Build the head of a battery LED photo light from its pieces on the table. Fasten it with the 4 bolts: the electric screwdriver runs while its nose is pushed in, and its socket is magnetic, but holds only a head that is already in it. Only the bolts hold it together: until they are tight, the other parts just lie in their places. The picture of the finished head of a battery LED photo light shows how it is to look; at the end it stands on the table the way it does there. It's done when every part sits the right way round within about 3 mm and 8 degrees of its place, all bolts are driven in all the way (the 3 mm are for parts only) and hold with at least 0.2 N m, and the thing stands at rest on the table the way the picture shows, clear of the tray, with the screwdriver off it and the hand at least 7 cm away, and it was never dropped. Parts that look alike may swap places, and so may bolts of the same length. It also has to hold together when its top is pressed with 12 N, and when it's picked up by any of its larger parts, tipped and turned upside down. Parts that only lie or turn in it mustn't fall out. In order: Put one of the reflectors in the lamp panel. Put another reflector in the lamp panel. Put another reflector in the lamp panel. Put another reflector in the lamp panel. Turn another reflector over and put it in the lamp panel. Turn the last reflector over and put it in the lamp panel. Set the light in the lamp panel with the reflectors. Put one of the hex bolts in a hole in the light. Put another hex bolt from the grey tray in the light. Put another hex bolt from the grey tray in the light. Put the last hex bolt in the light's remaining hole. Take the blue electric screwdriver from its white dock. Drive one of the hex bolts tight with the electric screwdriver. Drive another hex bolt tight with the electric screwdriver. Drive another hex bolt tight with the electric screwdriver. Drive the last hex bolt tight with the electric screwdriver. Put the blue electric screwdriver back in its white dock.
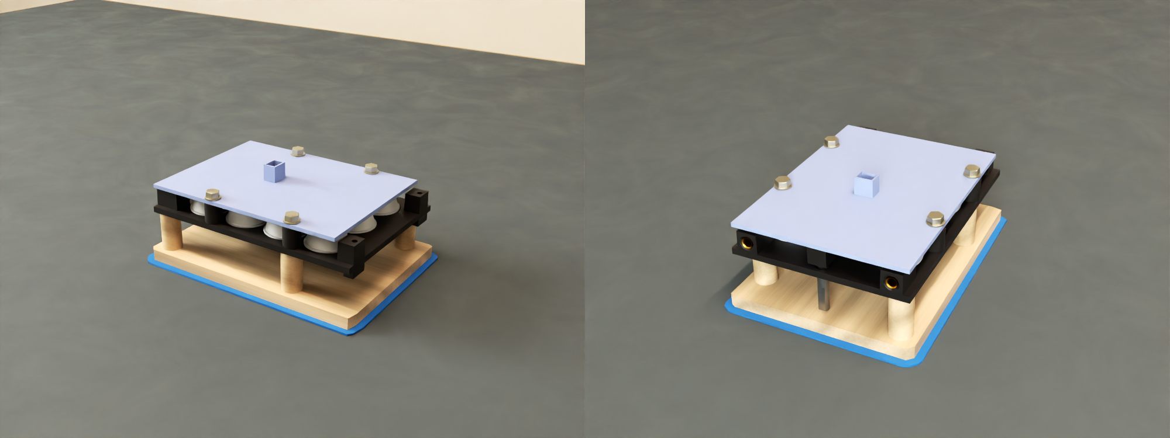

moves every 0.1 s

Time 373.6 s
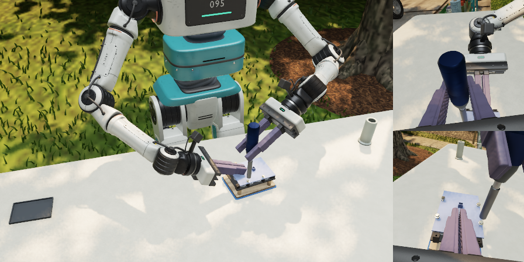C537 R535693458584542534538499407002e423647485 L530665443427553456448500586032e611640540

L500507499
L500507500
L500505500
L501503500
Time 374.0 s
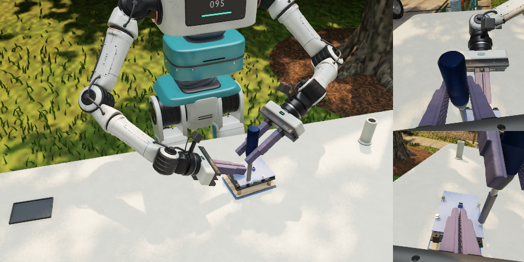C537 R535693458584542534538499407002e423647485 L530668443427553456448500586032e610641540

hold
L502503500
L502503500
L502503500
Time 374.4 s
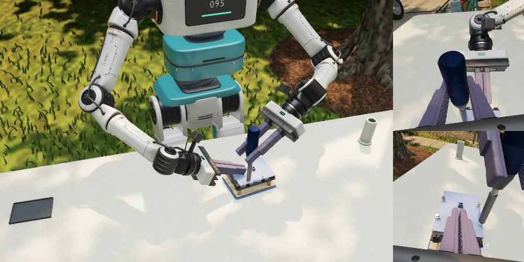C537 R535693458584543534538498407002e423647485 L530668443427552456448500586032e611642540

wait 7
L502505500
L502506500
L502507500
L502507500
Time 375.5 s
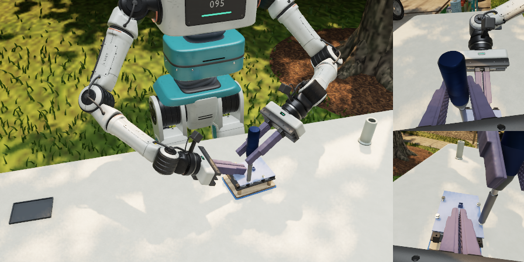C537 R535693458584543534538498407002e423647485 L530668443427552456448500586032e610642541

L501508500
L501508500
R499507500 L502509500
L502507500
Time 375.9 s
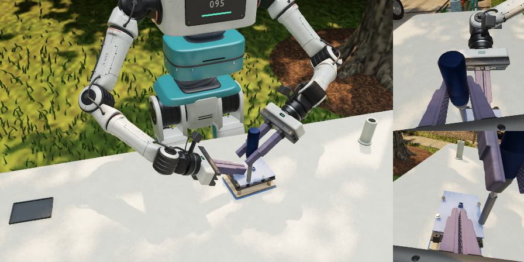C537 R535693458584543534538499407002e423647485 L530669443427552456448500586032e610642541

L502507500
L502508500
L502509500
hold
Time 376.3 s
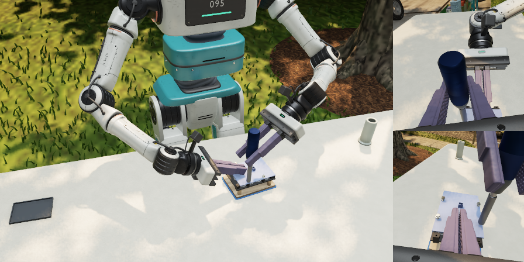C537 R535693458584543534538498407002e423647485 L530669443427552456448500586032e610642541

L501509500
hold
L501510500
hold
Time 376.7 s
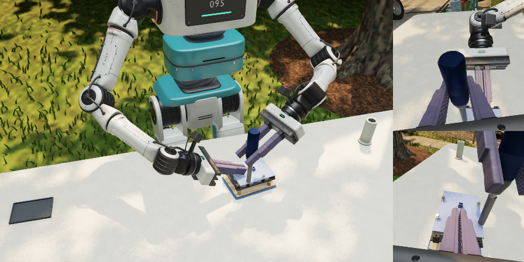C537 R535693458584543534538498407002e423647485 L530670443427552456448500586032e610642541

hold
hold
hold
hold
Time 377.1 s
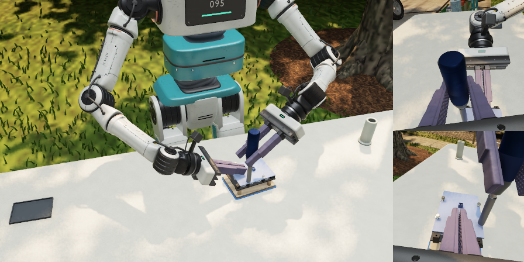C537 R535693458584542534538498407002e423647485 L530670443427552456448500586032e610642541

hold
L502509500
hold
hold
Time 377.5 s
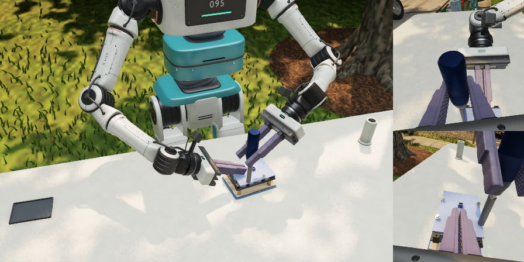C537 R535693458584543534538498407002e423647485 L530670443427552456448500586032e610643541

L501509500
hold
hold
hold
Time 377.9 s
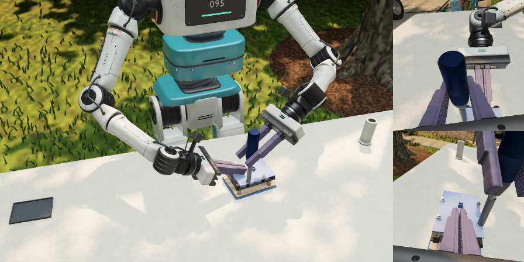C537 R535693458584543534538498407002e423647485 L530670443427552456448500586032e610643541

hold
hold
Le503494500
L501508500
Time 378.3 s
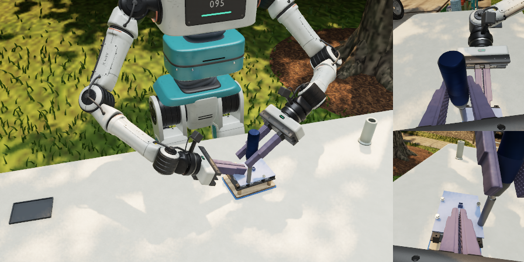C537 R535693458584543534538498407002e424647485 L530671443427552456448500586032e610642541

hold
L501509500
hold
hold
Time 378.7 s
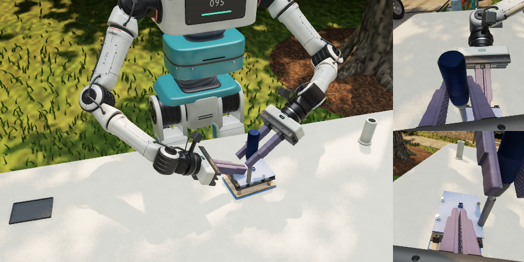C537 R535693458584543534538498407002e424647485 L530671443427552456448500586032e611641541

L501510500
hold
hold
hold
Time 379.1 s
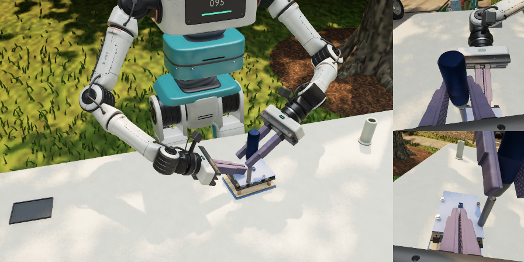C537 R535693458584543534538498407002e424647485 L530671443427552456448500586032e611641541

hold
hold
hold
hold
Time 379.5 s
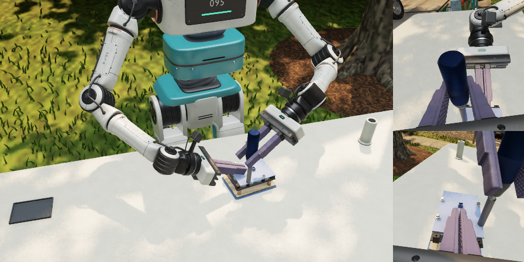C537 R535693458584543534538498407002e424647485 L530671443427552456448500586032e611641541

hold
hold
hold
hold
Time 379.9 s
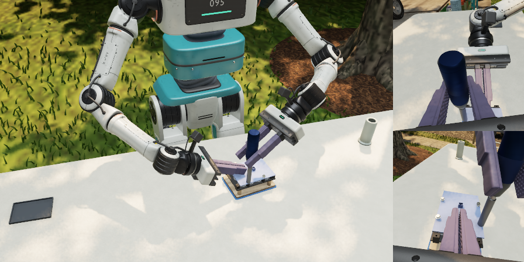C537 R535693458584543534538498407002e424647485 L530671443427552456448500586032e611641541

hold
hold
hold
hold
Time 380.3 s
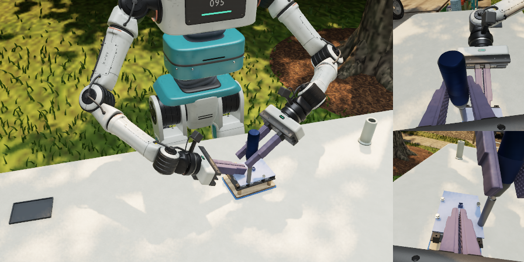C537 R535693458584543534538498407002e424647485 L530671443427552456448500586032e611641541

hold
hold
hold
hold
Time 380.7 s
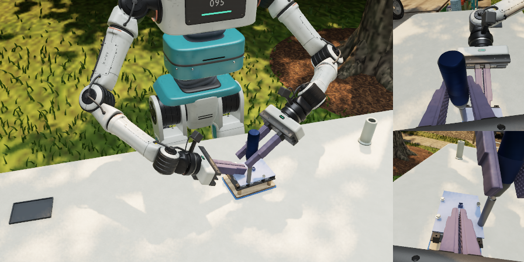C537 R535693458584543534538498407002e424647485 L530671443427552456448500586032e611641541

hold
hold
hold
hold
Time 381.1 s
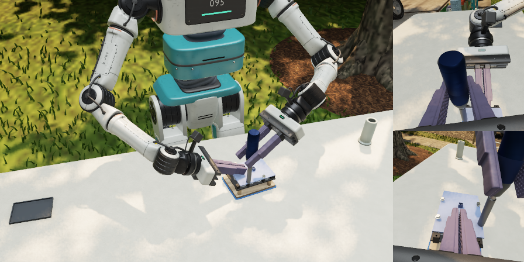C537 R535693458584543534538498407002e424647485 L530671443427552456448500586032e611641541

hold
hold
hold
hold
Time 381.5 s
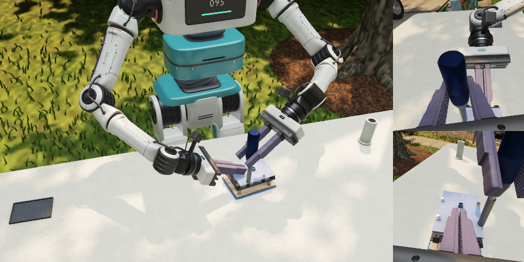C537 R535693458584543534538498407002e424647485 L530671443427552456448500586032e611641541

hold
hold
hold
hold
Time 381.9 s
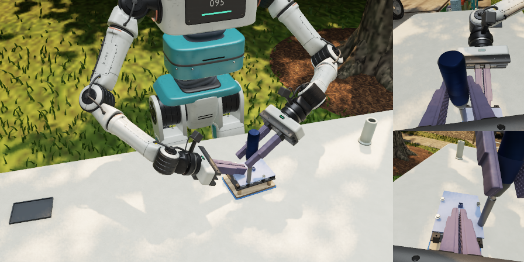C537 R535693458584543534538498407002e424647485 L530671443427552456448500586032e611641541

hold
hold
hold
hold
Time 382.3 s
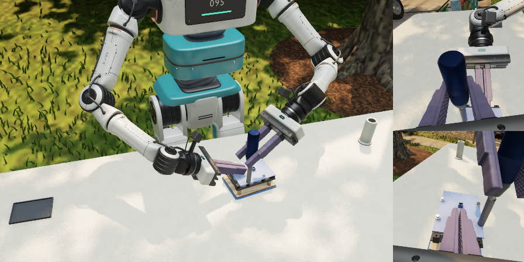C537 R535693458584543534538498407002e424647485 L530671443427552456448500586032e611641541

hold
hold
hold
hold
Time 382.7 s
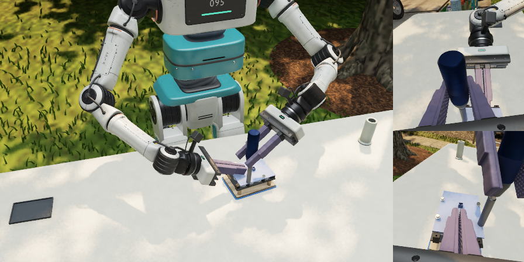C537 R535693458584543534538498407002e424647485 L530671443427552456448500586032e611641541

hold
hold
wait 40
L501508500
L501504500
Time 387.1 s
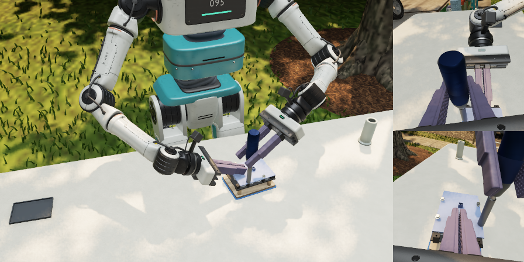C537 R535693458584543534538498407002e424647485 L530671443427552456448500586032e611641541

L501500500
L501498500
L502496500
L502492500
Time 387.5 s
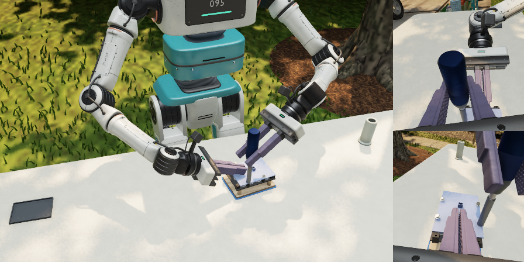C537 R535693458584542534538499407002e424647485 L530670443427552456448500586032e611641541

L504489501
L508489503
L511494505
L516497507
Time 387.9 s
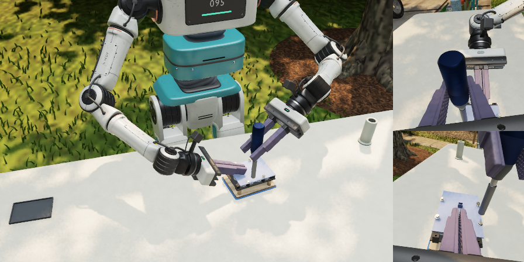C537 R535693458584542534538499407002e424647485 L533666444428553456448500586032e614638542

L519499508500501500500
L519500507
L515500506
L510501504
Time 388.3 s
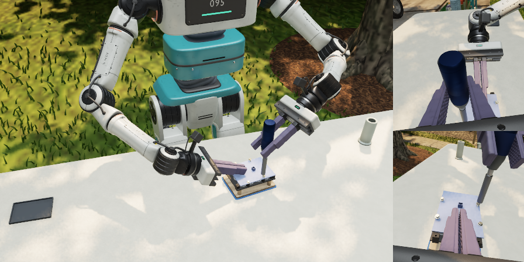C537 R535693458584543534538499407002e424647485 L541666448427553457449500586032e617638546

L505501502
hold
hold
hold
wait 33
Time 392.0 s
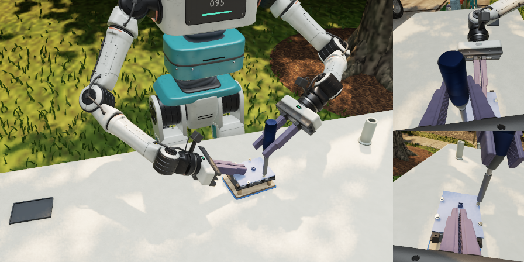C537 R535693458584542534538499407002e424647485 L542666448427553457449500586032e618637547

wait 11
L500501500
L499502500
L498504500
L498505499
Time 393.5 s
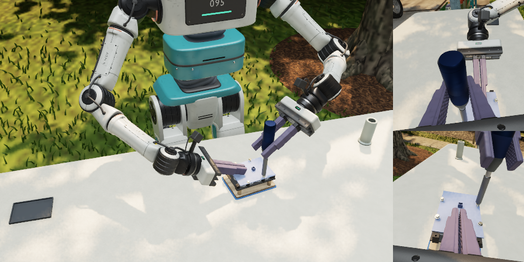C537 R535693458584542534538499407002e424647485 L541667448427553457449500586032e618638547

L500504499
hold
L502502500
L502502499
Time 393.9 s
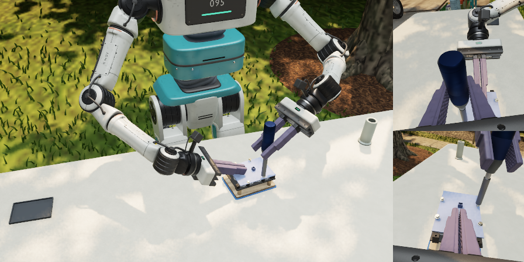C537 R535693458584542534538498407002e424647485 L541668448427553457449500586032e617638547

L503502499
hold
hold
hold
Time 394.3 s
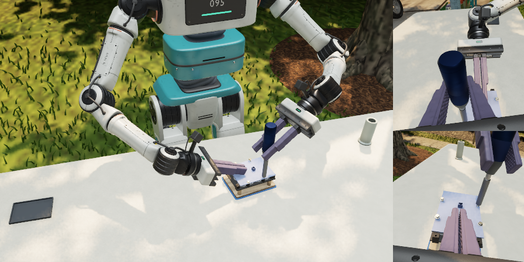C537 R535693458584542534538499407002e424647485 L542668448427553457449500586032e617638548

R498506501
L501499499500500499500
hold
R498507500
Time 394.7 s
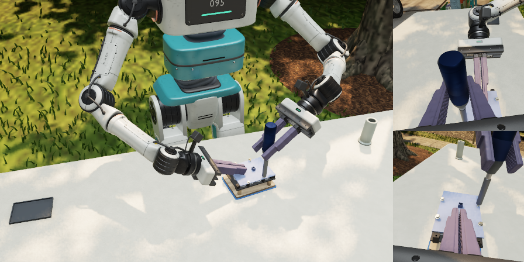C537 R535693458584543534538499407002e424647485 L542668448427553457449500586032e617638547

L501500500
L501501500
L501504500
L501506499
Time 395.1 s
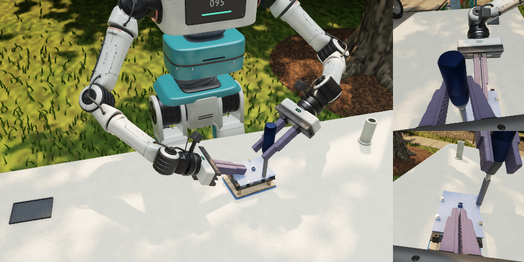C537 R535693458584543534538498407002e424647485 L542669448427553457449500586032e617639547

L501508500
L501509500
hold
L501507500
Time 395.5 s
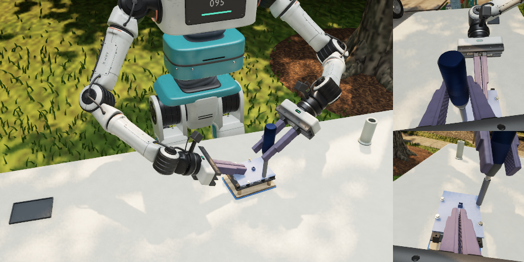C537 R535693458584543534538498407002e424647485 L542669448427553456449500586032e617639548

L501508500
L501509500
hold
L501508500
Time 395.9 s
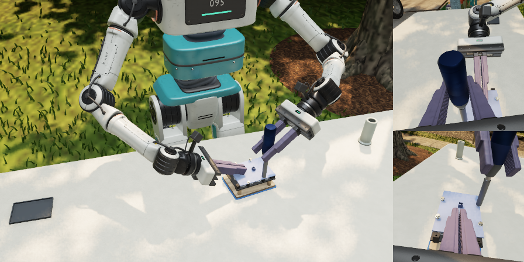C537 R535693458584543534538498407002e424647485 L542670448427552457449500586032e617639548

L501509500
hold
L501509500
hold
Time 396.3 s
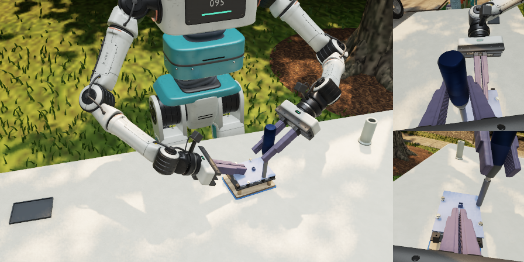C537 R535693458584543534538498407002e424647485 L542670448427553456449500586032e617639548

L501509500
hold
L501509500
hold
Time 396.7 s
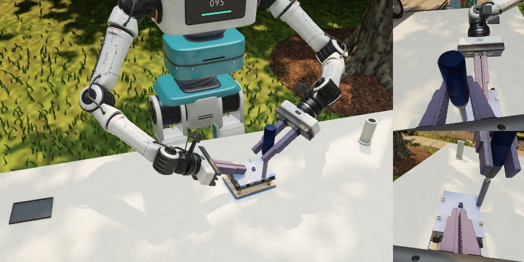C537 R535693458584543534538498407002e424647485 L542670448427553457449500586032e617639547

L501509500
L501510500
hold
hold
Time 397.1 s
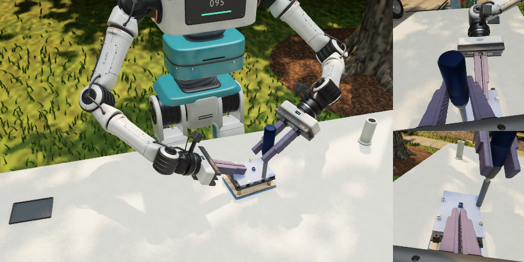C537 R535693458584543534538498407002e424647485 L542670448427552456449500586032e617639548

hold
hold
hold
hold
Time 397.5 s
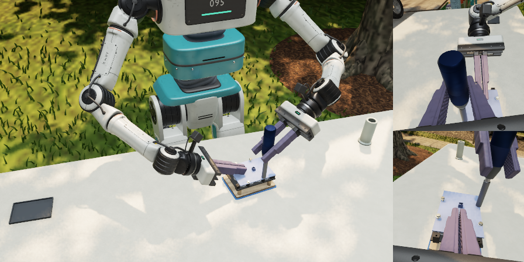C537 R535693458584543534538498407002e424647485 L542671448427552457449500586032e617639548

hold
hold
hold
hold
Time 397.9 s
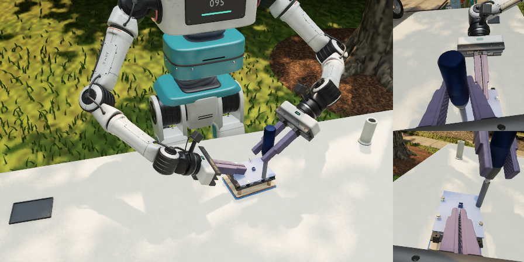C537 R535693458584543534538498407002e424647485 L542671448427552456449500586032e617639548

hold
L501509500
hold
hold
L501510500
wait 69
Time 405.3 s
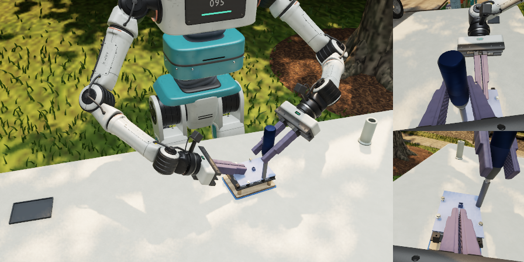C537 R535693458584543534538498407002e424647485 L542671448427553456449500586032e617639548

hold
hold
hold
hold
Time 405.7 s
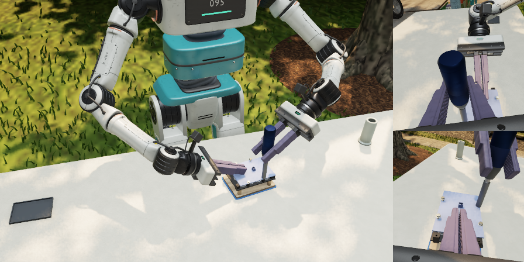C537 R535693458584543534538498407002e424647485 L542671448427552456449500586032e617639548

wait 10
L502506500
L502502500
L501499500
L501497500
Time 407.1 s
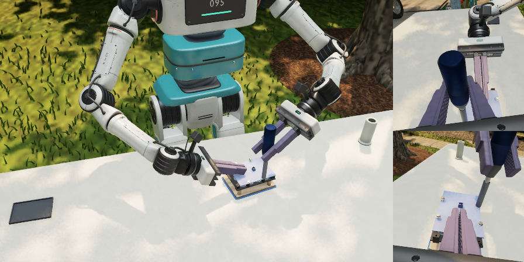C537 R535693458584542534538499407002e424647485 L542670448427553457449500586032e617639547

L501494501
L501489502
L500488505
L497492510
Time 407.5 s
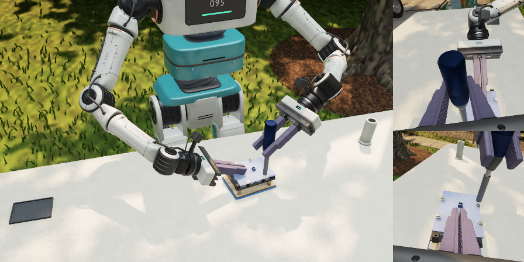C537 R535693458584543534538499407002e424647485 L542666449428554456449501586032e618637548

L494496516
L492499521
L491500524
L491501526
